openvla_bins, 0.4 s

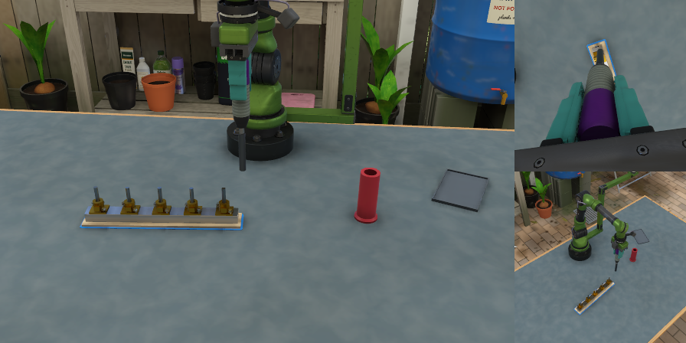R -29 -146 1005, 1 87 50, -16 49 -86, 32. Camera 668, -1 -87 -50

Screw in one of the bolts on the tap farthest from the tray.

53 133 136 129 214 177 0
